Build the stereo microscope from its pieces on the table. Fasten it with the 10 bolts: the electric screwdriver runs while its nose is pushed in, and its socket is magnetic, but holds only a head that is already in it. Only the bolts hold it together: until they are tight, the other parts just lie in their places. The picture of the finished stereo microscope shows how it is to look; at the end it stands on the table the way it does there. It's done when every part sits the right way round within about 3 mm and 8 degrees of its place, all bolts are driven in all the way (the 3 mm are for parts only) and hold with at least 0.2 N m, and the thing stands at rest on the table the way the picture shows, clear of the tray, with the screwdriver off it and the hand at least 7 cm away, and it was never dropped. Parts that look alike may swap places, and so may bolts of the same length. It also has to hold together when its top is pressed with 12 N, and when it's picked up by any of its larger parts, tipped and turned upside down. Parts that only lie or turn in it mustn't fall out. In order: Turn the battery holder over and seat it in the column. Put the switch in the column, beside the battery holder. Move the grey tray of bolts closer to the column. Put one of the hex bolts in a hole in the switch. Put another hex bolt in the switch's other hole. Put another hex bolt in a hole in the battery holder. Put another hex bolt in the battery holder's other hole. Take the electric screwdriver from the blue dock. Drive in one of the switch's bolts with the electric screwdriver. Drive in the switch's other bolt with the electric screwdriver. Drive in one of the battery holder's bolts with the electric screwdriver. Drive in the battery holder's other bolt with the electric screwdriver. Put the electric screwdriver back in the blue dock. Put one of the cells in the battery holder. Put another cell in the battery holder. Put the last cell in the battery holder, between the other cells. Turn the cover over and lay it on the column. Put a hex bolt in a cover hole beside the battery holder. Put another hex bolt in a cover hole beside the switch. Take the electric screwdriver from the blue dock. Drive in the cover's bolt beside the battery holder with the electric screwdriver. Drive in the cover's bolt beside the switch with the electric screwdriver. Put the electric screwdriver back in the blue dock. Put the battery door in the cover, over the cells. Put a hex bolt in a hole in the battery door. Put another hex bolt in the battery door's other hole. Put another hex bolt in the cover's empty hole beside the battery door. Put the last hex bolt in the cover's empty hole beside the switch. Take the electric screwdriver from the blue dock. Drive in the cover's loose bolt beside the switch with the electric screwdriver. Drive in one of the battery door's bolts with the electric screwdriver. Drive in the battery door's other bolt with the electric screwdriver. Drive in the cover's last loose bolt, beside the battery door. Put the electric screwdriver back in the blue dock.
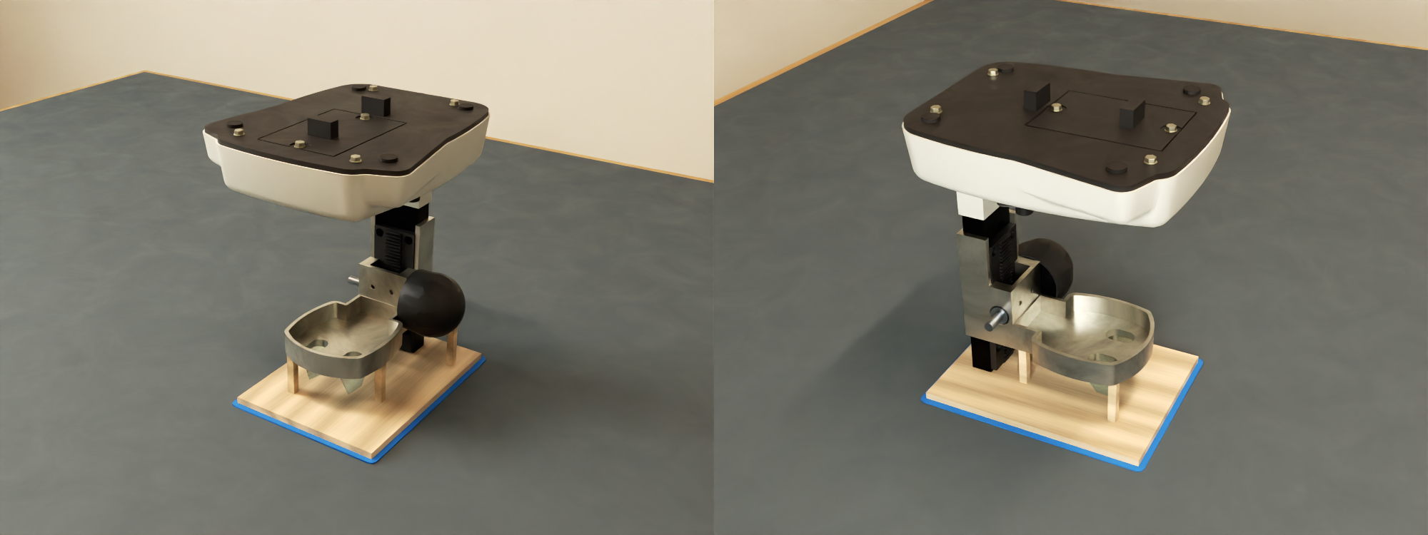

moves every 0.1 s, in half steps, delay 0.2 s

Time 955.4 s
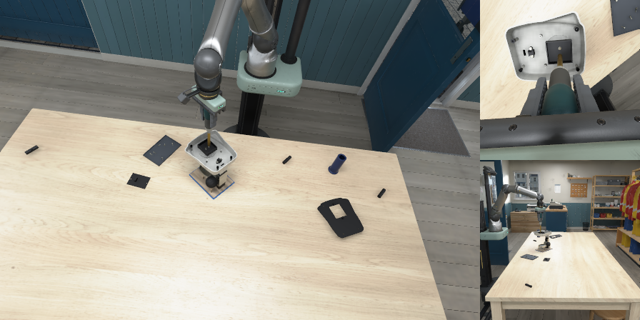C555 R489676407500600499428501570034e510598494

hold
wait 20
R500502500
R500504500e501510502
hold
hold
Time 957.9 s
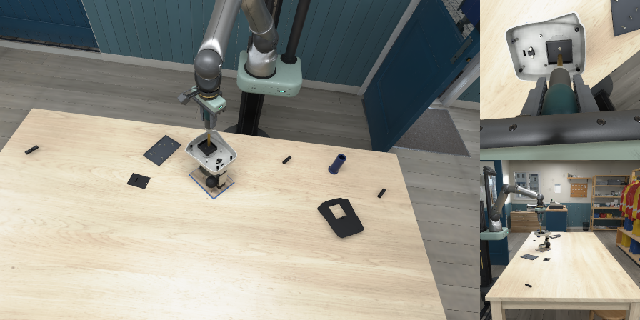C555 R489677407500600499428501570034e510599494

R501498502
hold
hold
hold
hold
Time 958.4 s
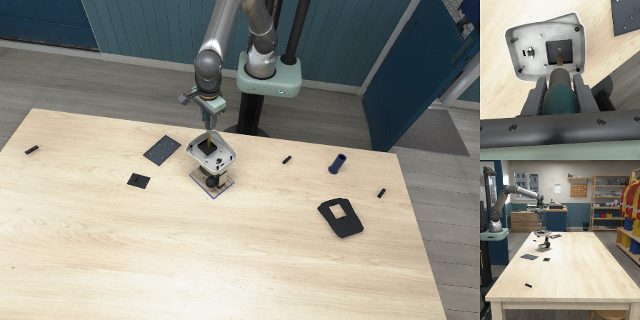C555 R489677408500600499428501570034e510600494

hold
hold
hold
hold
R499498498
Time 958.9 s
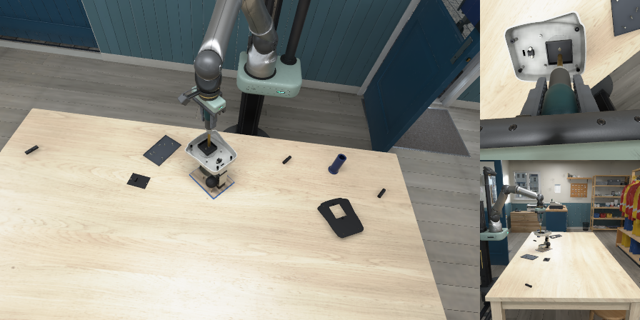C555 R489677408500600499428501570034e510600494

hold
hold
hold
hold
hold
hold
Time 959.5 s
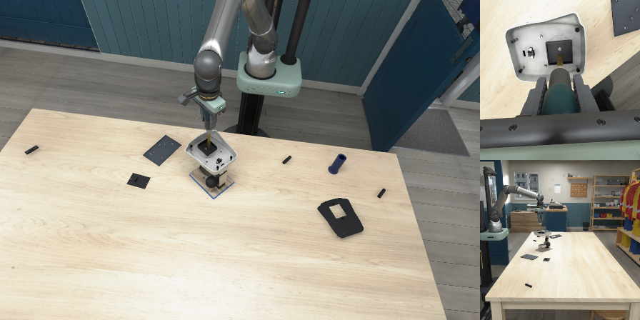C555 R489677407500600499428501570034e510600494

hold
hold
hold
hold
hold
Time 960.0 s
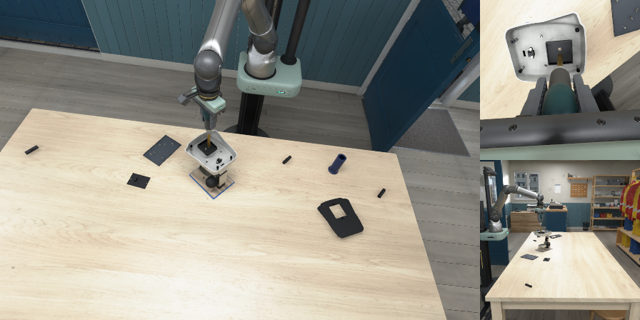C555 R489677407500600499428501570034e510600494

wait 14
R500500500
R500506500
R500508500e501510502
R500510500
hold
hold
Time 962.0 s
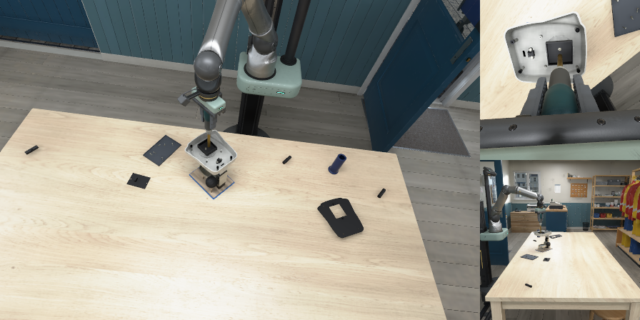C555 R489678407500600498428501570034e510601494

hold
hold
hold
hold
hold
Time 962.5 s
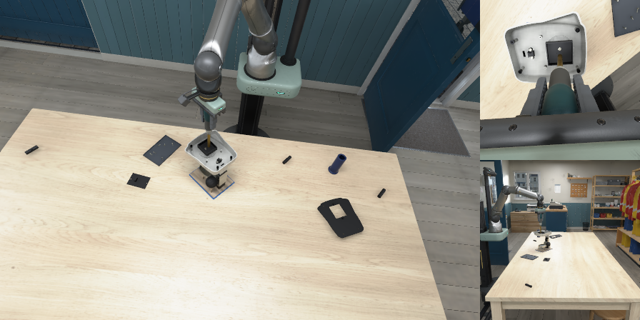C555 R489678407499600498428501570034e510601494

hold
hold
hold
hold
hold
